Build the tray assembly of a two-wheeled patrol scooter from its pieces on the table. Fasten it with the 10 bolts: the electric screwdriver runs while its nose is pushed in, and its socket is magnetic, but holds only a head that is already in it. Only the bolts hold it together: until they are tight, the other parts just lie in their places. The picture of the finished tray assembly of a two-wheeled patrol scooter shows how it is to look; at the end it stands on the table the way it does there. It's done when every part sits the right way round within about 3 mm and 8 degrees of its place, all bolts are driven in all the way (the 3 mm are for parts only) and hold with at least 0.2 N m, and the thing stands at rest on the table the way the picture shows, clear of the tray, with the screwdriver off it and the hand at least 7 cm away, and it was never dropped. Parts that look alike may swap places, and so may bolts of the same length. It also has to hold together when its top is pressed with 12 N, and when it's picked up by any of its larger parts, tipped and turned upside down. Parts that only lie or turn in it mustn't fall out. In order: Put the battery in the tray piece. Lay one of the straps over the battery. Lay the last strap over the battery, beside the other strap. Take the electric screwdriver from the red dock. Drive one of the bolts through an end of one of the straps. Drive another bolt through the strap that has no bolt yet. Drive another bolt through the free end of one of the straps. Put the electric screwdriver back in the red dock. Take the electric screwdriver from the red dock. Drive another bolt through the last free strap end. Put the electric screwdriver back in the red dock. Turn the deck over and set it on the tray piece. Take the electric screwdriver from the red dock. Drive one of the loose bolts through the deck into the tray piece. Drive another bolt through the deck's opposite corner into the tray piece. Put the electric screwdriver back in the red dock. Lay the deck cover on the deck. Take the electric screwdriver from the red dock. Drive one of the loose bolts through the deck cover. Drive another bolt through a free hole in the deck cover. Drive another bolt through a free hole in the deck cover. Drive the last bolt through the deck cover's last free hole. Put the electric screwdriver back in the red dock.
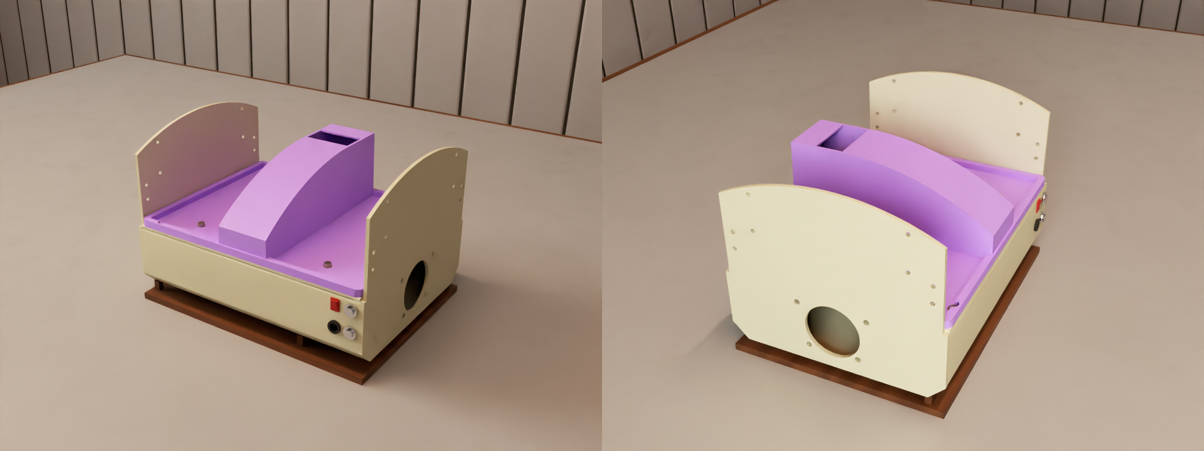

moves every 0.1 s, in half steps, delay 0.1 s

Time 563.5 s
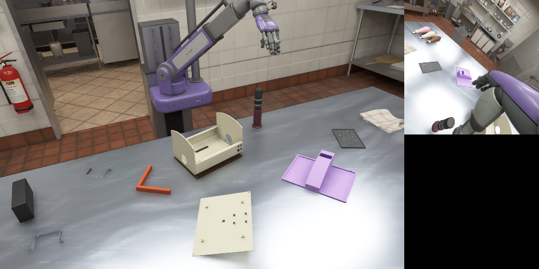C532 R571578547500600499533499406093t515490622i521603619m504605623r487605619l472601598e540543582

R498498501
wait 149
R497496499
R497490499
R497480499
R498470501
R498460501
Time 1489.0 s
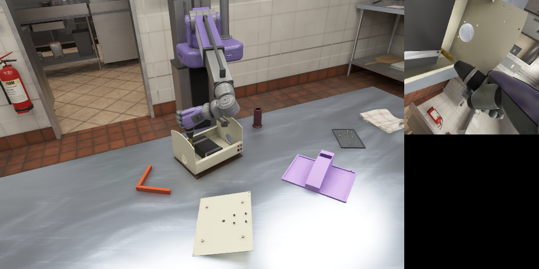C532 R472631501439520576428526435000t537565602i519531575m506529574r492526568l481528564e518603505

R500502500
hold
hold
hold
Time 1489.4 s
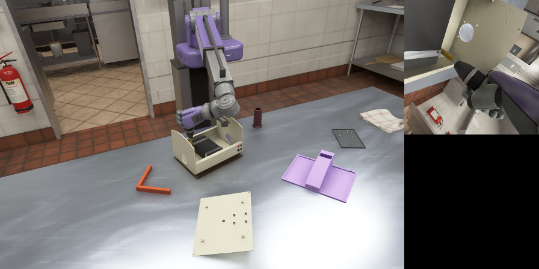C532 R472631501438520576428526435000t537565602i519531575m506529574r492526568l481528564e518603505

hold
hold
hold
hold
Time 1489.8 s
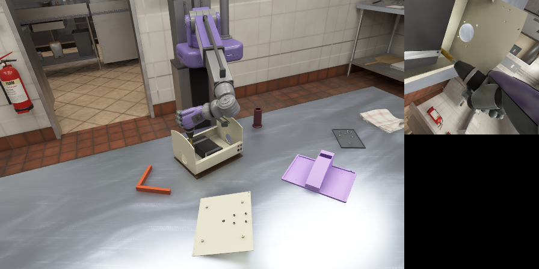C532 R472631501438520576428526435000t537565602i519531575m506529574r492526568l481528564e518603505

hold
R500498500
R500492500r500503484
R502492499
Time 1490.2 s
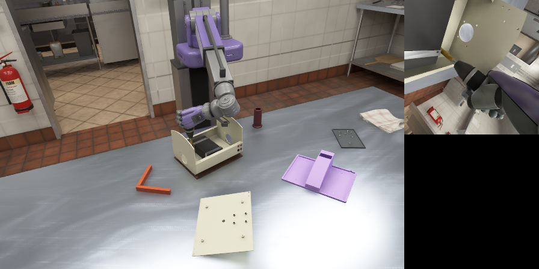C532 R472631501438520576428526435000t537565602i519531575m506529574r492526568l481528564e518603505

hold
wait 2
R498498501
hold
hold
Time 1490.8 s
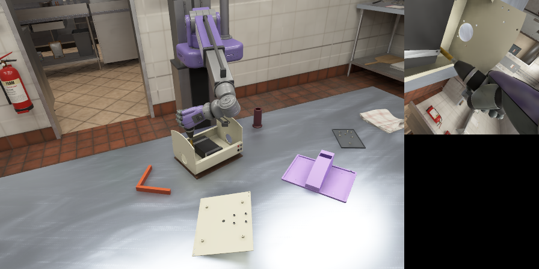C532 R472630501438518577428526436000t537565602i519531575m506529574r492526568l481528564e519603504

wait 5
R498494501
R500492500
Ri500499477
R502496499
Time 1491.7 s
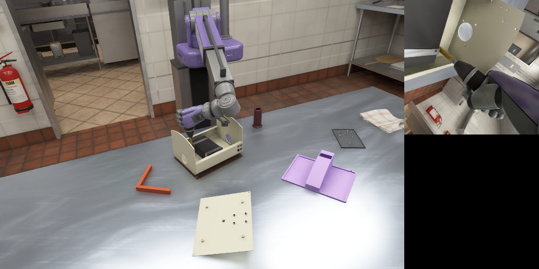C532 R472630501438518577428526436000t537565602i519531575m506529574r492526568l481528564e519603504

R499496498
hold
hold
hold
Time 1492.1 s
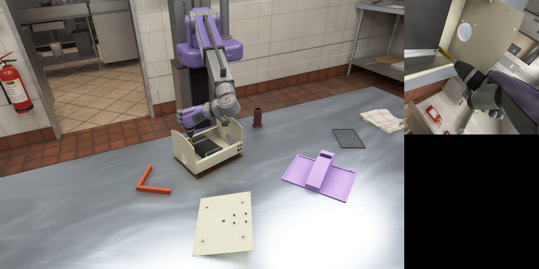C532 R472630501438518577428526436000t537565602i519531575m506529574r492526568l481528564e519602504

hold
hold
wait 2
R501498502
R501500502
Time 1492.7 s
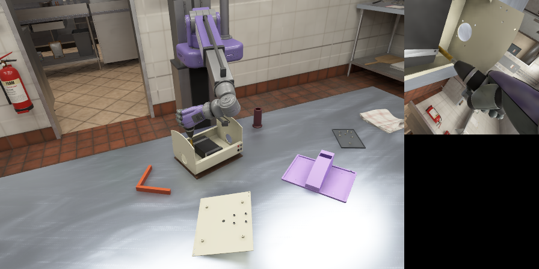C532 R472630501438518577428526436000t537565602i519531575m506529574r492526568l481528564e519603504

hold
R498502501
R498502501i501499477
hold
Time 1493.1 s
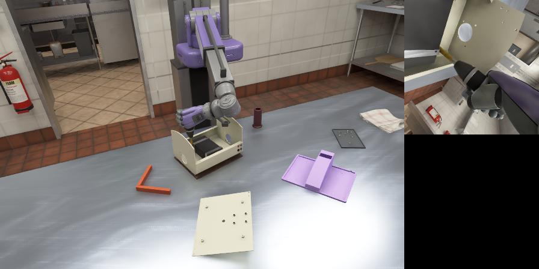C532 R473630501438518577428526436000t537565602i519531575m506529574r492526568l481528564e519603504

hold
R500500500
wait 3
Rr500503485
hold
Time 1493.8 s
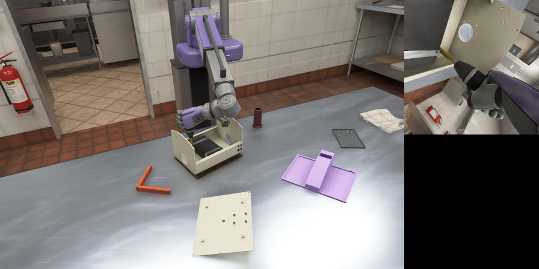C532 R473630501438518577428526436000t537565602i519531575m506529574r492526568l481528564e519603504

hold
hold
hold
hold
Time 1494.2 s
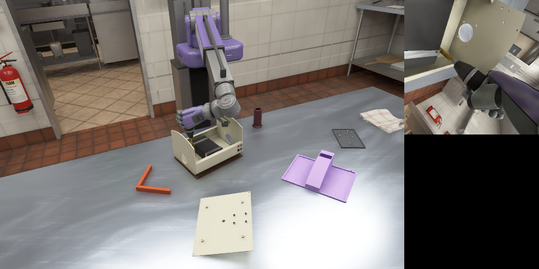C532 R473631501438518576428526436000t537565602i519531575m506529574r492526568l481528564e519603504

R500496500
R500492500
R499492503
R499494504
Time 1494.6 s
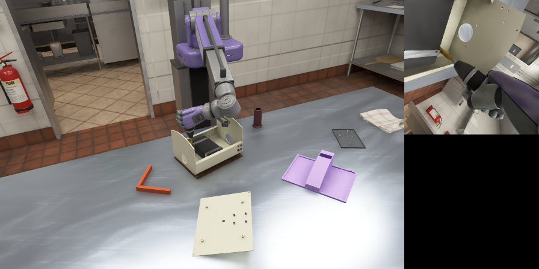C532 R473630501438518577428526436000t537565602i519531575m506529574r492526568l481528564e519603504

R500496506
hold
hold
hold
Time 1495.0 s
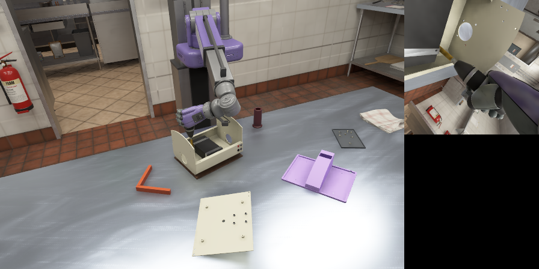C532 R473630501438518577428526436000t537565602i519531575m506529574r491526568l481528564e519603505

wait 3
Rr499503484
hold
hold
R499500503
hold
R499502503
hold
R498500501
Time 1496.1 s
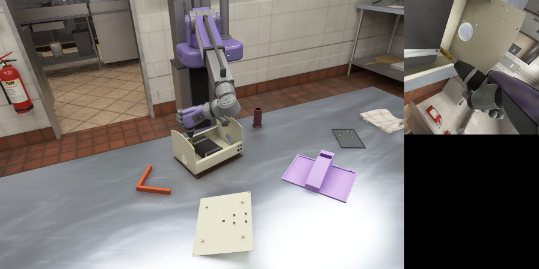C532 R473630501438518577428526436000t537565602i519531575m506529574r491526568l481528564e519603505

R500500500
hold
hold
hold
hold
Ri500499477r500503485
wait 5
R499498503
R499494503
R498490501
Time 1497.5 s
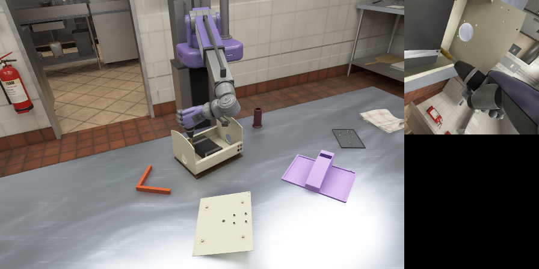C532 R473630502438519577428526436000t537565602i519531575m506529574r492526568l481528564e519603505

R496490499
R494494500
hold
hold
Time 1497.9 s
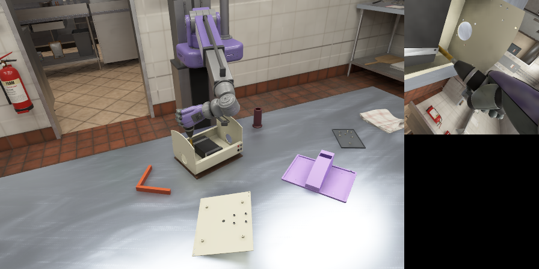C532 R472630501438518577428526436000t537565602i519531575m506529574r492526569l481528564e518602505

Ri501499477
hold
hold
hold
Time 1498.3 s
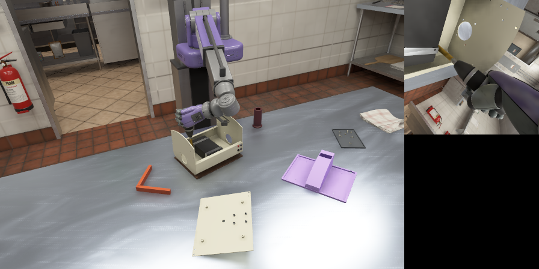C532 R472630501438519576428526436000t537565602i519531575m506529574r492526569l481528564e518602505

hold
hold
hold
R498500501r500503484
hold
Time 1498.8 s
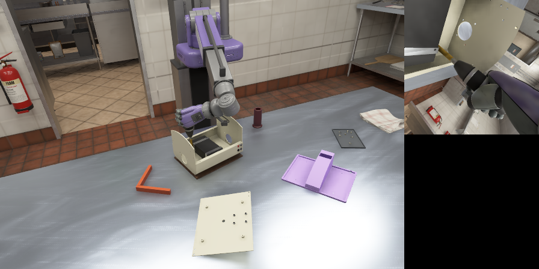C532 R472630501438519576428526436000t537565602i519531575m506529574r492526568l481528564e518602505

R499502503
R499502503
hold
hold
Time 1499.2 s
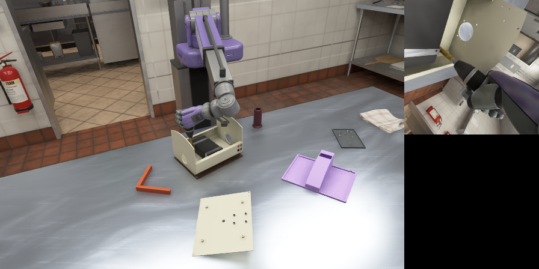C532 R472631501438519576428526436000t537565602i519531575m506529574r492526568l481528564e518603505

hold
hold
R499498503
hold
hold
R498498501
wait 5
Rr499502484
R499494503
R503494501
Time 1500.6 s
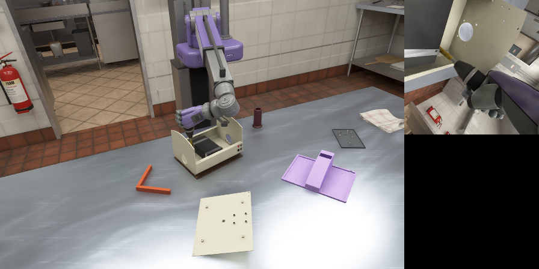C532 R472630501438519576428526436000t537565602i519531575m506529574r491526568l481528564e518603505

R506496500i500499477
hold
hold
hold
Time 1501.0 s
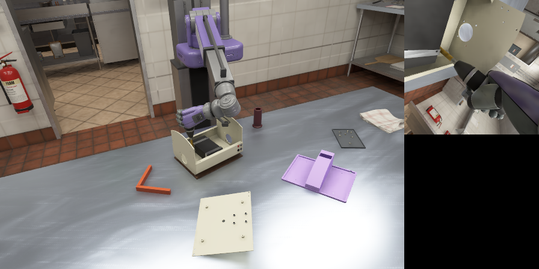C532 R473630501438518577428526436000t537565602i519531575m506529574r491526568l481528564e519603504

hold
Rr500503484
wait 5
R501500502
R501502502
hold
hold
Ri501499477
hold
hold
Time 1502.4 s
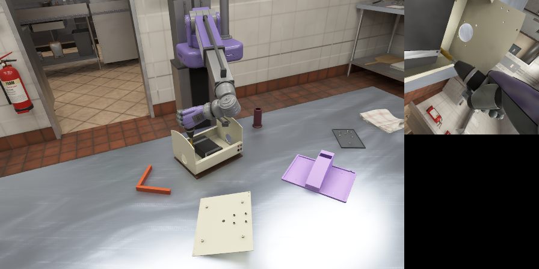C532 R473630501438518577428526436000t537565602i519531575m506529574r492526568l481528564e519603504

R500498500
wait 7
R498496501
R498492501
R499490503
R496492506
hold
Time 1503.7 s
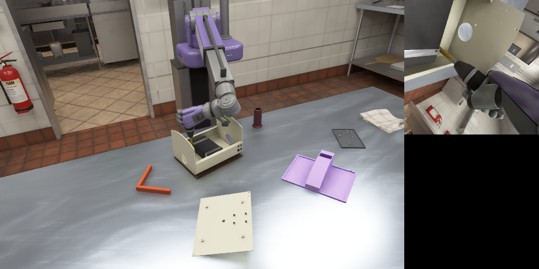C532 R473630501438518577428526436000t537565602i519531575m506529574r492526568l481528564e519602505

hold
hold
hold
hold
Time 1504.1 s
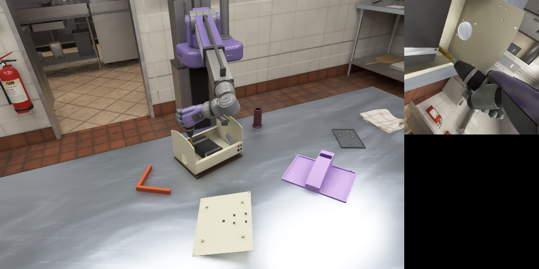C532 R472630502438519577428526436000t537565602i519531575m506529574r492526568l481528564e518602505

hold
R499498503
hold
Rr500503485
hold
R499500503
hold
R499500503
hold
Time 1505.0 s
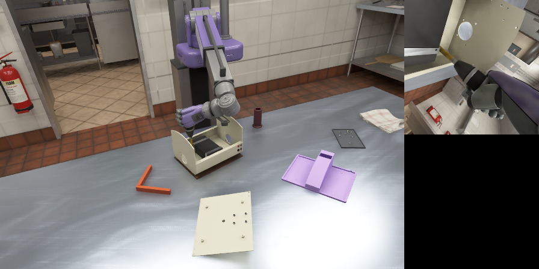C532 R472630502438519577428526436000t537565602i519531575m506529574r492526569l481528564e518603505

hold
R499498503
hold
hold
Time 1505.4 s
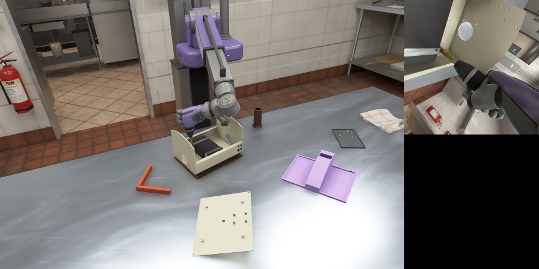C532 R472630502438519577428526436000t537565602i519531575m506529574r492526569l481528564e518603505

R498498501
hold
R499498503
hold
